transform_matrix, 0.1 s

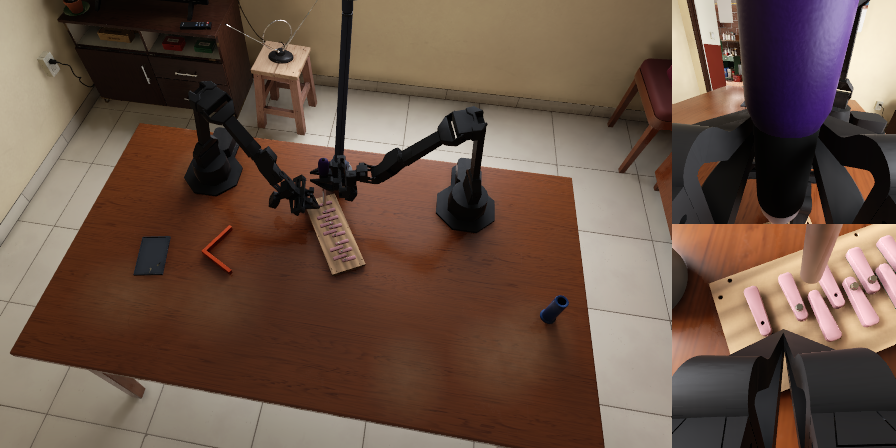R 166 -52 29, -10 59 -80, 98 18 1, 0. L 181 -48 215, 22 -98 0, -98 -22 -1, 29. Camera 1114 200 1395, -54 -10 -83, -18 98 -1
right matrix: -0.152 0.983 -0.102 0.166 0.788 0.183 0.588 -0.052 0.596 0.009 -0.803 0.029; gripper: 0.000
left matrix: -0.007 -0.976 0.218 0.181 0.003 -0.218 -0.976 -0.048 1.000 -0.006 0.004 0.215; gripper: 0.029

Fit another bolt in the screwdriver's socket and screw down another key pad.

right matrix: -0.153 0.983 -0.103 0.166 0.788 0.184 0.588 -0.052 0.596 0.009 -0.803 0.029
left matrix: -0.007 -0.976 0.218 0.182 0.003 -0.218 -0.976 -0.048 1.000 -0.006 0.004 0.218; gripper: 0.019
